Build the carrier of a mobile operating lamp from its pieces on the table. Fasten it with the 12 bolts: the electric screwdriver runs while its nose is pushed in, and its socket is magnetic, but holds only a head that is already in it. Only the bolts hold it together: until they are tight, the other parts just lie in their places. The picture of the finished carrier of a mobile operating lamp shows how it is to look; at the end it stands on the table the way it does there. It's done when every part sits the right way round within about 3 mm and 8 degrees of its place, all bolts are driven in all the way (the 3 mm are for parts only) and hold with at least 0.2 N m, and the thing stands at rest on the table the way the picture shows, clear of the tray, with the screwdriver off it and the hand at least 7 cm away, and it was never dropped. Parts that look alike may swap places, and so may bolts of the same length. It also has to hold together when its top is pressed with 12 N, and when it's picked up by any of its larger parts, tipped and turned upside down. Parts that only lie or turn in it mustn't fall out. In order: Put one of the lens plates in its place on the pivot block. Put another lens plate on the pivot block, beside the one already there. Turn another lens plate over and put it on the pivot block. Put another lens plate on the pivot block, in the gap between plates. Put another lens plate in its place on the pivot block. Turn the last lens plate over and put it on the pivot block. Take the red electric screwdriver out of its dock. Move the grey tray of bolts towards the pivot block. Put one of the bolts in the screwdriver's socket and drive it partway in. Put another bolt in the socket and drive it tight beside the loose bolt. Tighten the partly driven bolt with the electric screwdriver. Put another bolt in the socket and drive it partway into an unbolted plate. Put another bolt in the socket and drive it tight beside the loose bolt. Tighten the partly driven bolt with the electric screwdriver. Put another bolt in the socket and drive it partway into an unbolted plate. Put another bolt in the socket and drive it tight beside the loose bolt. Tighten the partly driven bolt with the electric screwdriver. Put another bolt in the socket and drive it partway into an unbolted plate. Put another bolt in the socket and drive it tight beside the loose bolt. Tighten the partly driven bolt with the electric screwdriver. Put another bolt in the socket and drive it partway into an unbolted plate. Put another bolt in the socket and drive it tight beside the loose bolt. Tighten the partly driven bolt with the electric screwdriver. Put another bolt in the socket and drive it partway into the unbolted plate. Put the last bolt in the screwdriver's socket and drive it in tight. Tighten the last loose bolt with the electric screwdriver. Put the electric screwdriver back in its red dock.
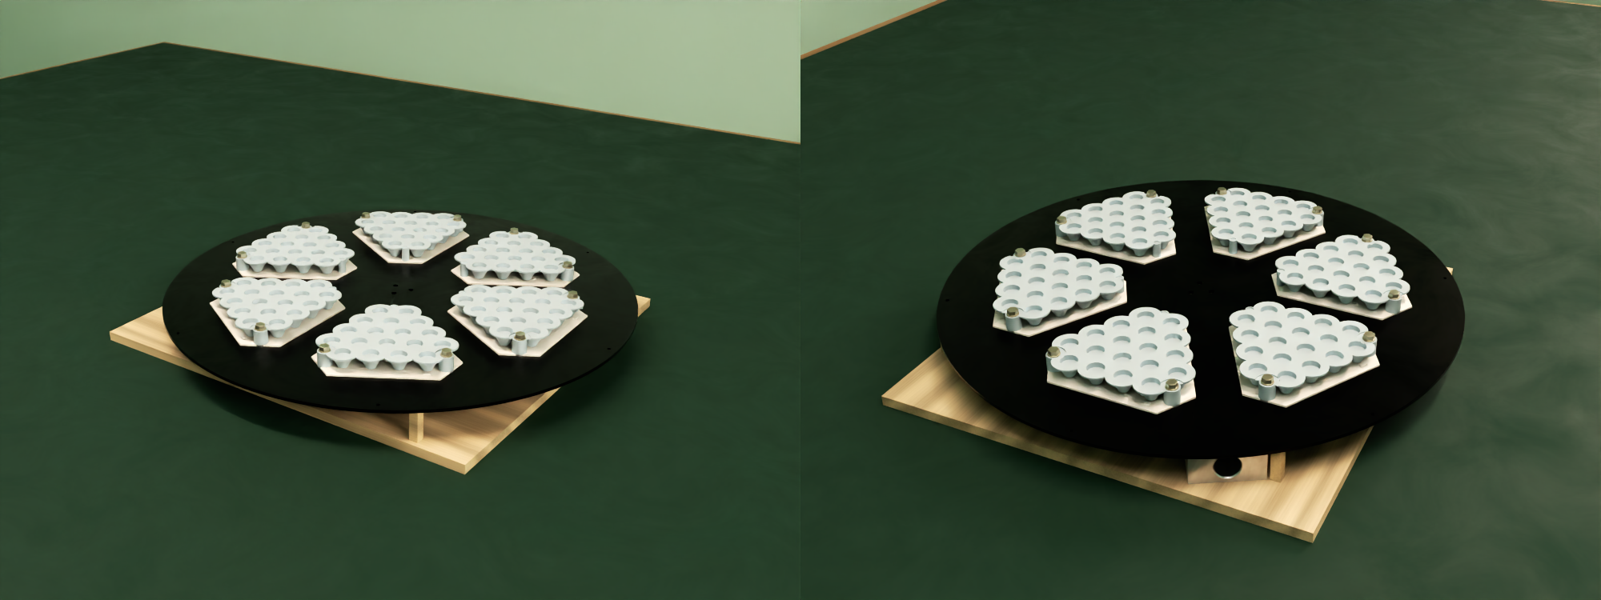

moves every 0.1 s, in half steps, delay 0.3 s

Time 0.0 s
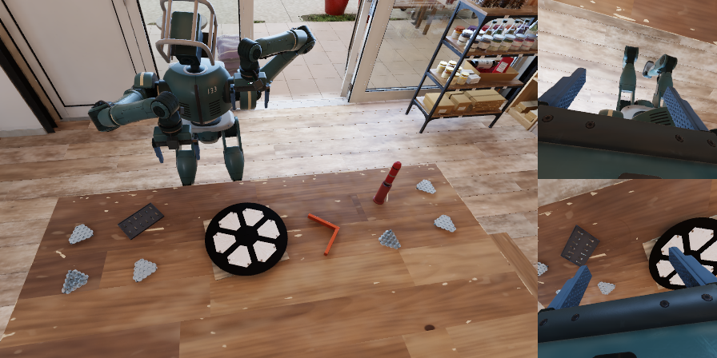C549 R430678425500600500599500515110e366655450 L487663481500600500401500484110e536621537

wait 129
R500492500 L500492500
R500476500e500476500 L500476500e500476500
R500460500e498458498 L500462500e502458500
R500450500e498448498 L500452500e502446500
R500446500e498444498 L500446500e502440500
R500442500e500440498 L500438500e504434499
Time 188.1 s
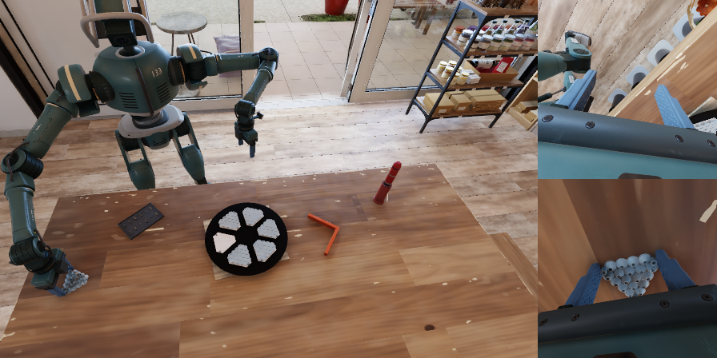C549 R337747345500600500485500599076e306676412 L482721483499600500558500418083e504651554

R508458509502498498500 L441484443475492548500
R518458519504492491500 L436480438474492552500
R533460530507484484500 L435476432473492557500
R548468543510476478500 L436474430473492559500
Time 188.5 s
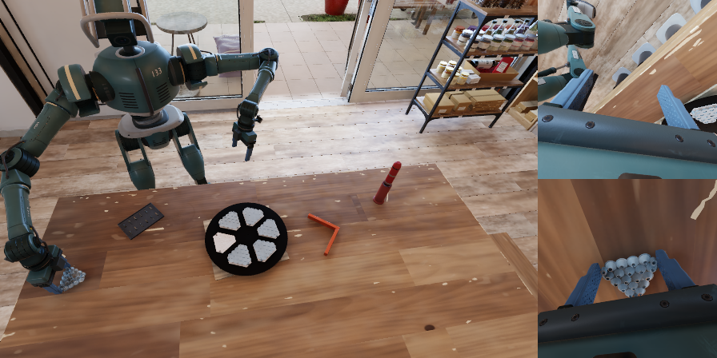C549 R337741345500600500485500599076e304674412 L475719475478597489560504420091e504651554

R560478553512468471500 L439474433475494556500e506512468
R568480561511464465500 L440474437475494554500
R574480572510462461500 L443476440477494554500
R577480576510464459500 L443476440477496556500
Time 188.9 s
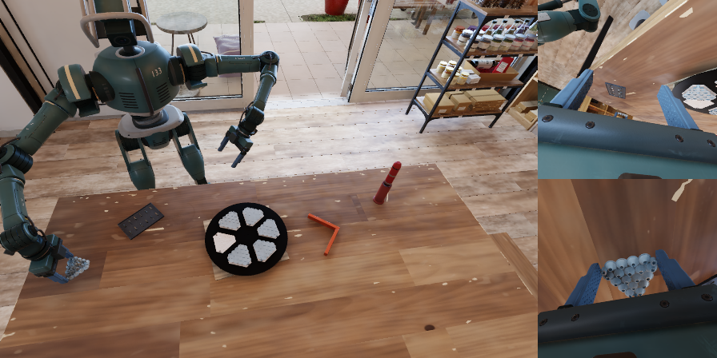C549 R344732352511599505474498597076e299672413 L460714461443576470561515422091e505654550

R574476572507466458500 L440472439476496560500
R574474568503466456500 L443474442479496555500e494562450
R576470568501466455500e488518509 L447478450483496544500
R577470568500468453500 L450484457486498532500
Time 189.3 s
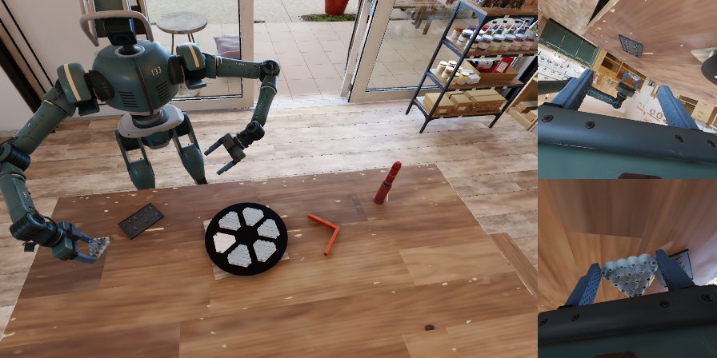C549 R360728366535592518448503586076e295674415 L447708448419541458555527421091e505660541

R575472566498472453500 L456488466490500520500
R576474568496474452500 L466492476494500511500
R578470570494474450500 L479496486
R574472570491476449500 L489498494
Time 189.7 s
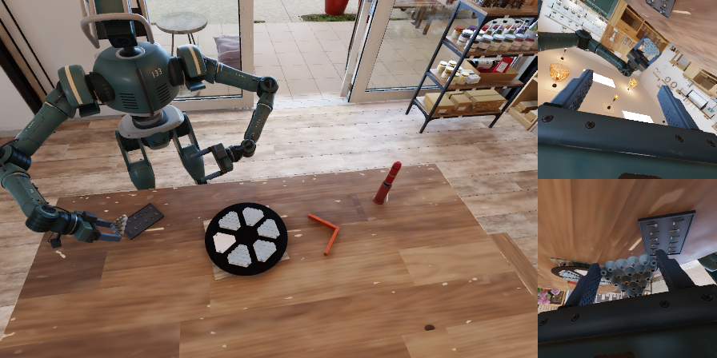C549 R377721381557576530433523570076e292678418 L435703437412506453546534418091e503673531

R567478568490480451500 L496498499
R566480564489484449500
R572476563489486447500
R574474562487488448500
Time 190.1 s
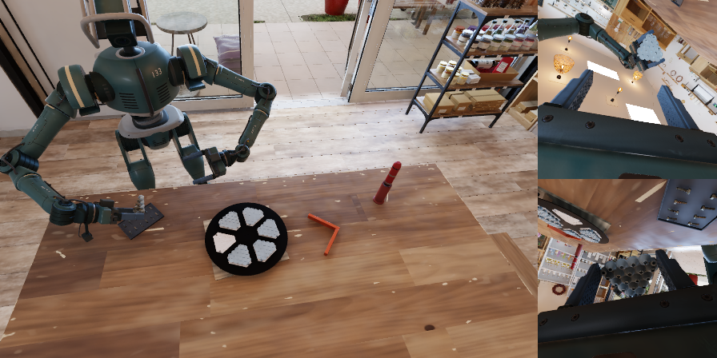C549 R392716394573556539433548557076e294686421 L430702433412500453544534417091e501677527

R571472565485490450500
R562474563486494454500
R554476554489496457500
R541482538491498467500
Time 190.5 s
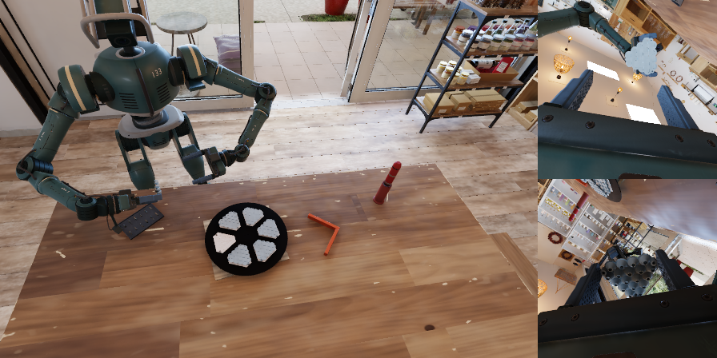C549 R410710410585526545454579542076e299697425 L430702433412500453544534417091e501677527

R526488525494498481500
R513494512498500490500
hold
R500500500
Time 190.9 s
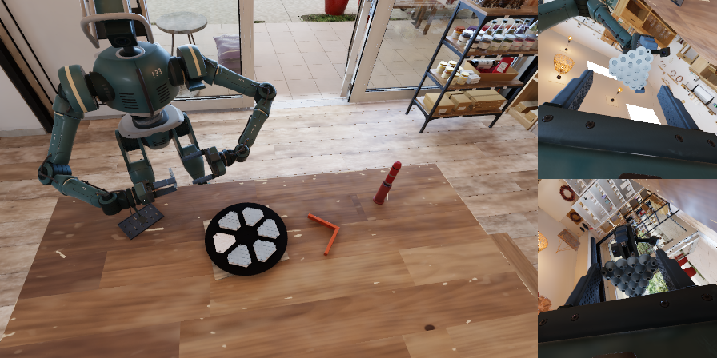C549 R422705421588503547480592532076e307708431 L430702433412500453544534417091e501677527

hold
hold
hold
hold
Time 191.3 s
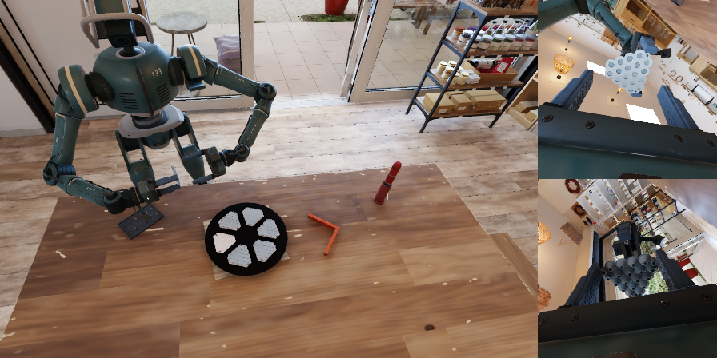C549 R424704422588500547484594531076e309709433 L430702433412500453544534417091e501677527

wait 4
L498500498
L493500497
L486498493502500502500
L481498490
L474498485
L468498482500502500500
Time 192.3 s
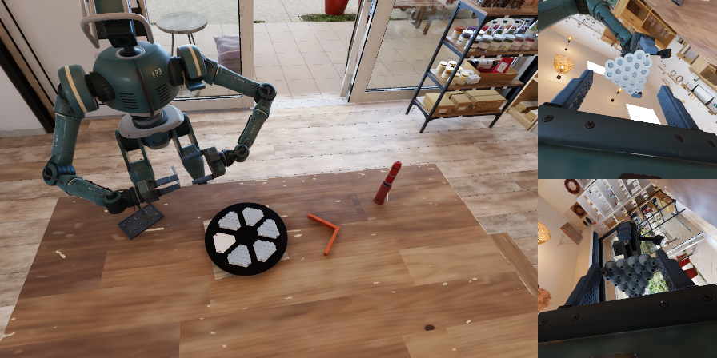C549 R424704422588500547484594531076e309709432 L429702433412500453544534417091e501677526

L470498484
L476500485502500500500e495500478
L483500489
L489500494
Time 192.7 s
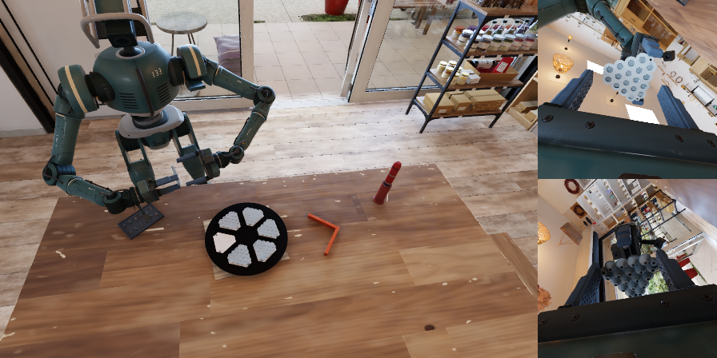C549 R424704423588500547484594531076e309709432 L424702430412500453544535417091e500679522

L493500497
hold
hold
L500500500500500500495
